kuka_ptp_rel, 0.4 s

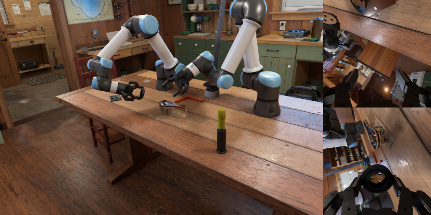R joints -5 33 90 57 63 -69, 481 -211 124, -78 51 -36, 20 -34 -92, 66. L joints 29 12 138 207 91 -144, 472 46 193, 74 -39 -54, 10 86 -49, 82. Camera 1416 995 641, -63 -68 -38, -71 70 -8

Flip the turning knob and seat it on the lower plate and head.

R: PTP_REL {A1 1.69, A2 5.27, A3 -2.03, A4 -18.78, A5 -9.55, A6 0.10}
R: GRIP(50.3)
L: PTP_REL {A1 8.63, A2 13.31, A3 -2.57, A4 24.37, A5 -0.97, A6 -3.92}
L: GRIP(82.8)
